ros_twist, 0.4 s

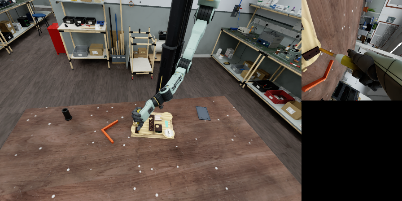R 35 -804 936, -83 -41 -39, 47 -88 -8, 0, tips 80 114 95, 28 41 84, 7 39 70, -16 37 60. Base. Camera 407 -1215 1592, -37 64 -68, 82 57 9

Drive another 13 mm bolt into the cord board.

twist: {linear: {x: 0.002, y: -0.004, z: -0.002}, angular: {x: 0.00, y: 0.00, z: 0.00}}
gripper: {position: 0.000}
thumb: {thumb_x: 0.000, thumb_y: 0.000, thumb_z: 0.000}
index: {index_x: 0.000, index_y: 0.000, index_z: 0.000}
middle: {middle_x: 0.000, middle_y: 0.000, middle_z: 0.000}
ring: {ring_x: 0.000, ring_y: 0.000, ring_z: 0.000}
cmd_vel: {linear: {x: 0.000, y: 0.000}, angular: {z: 0.000}}
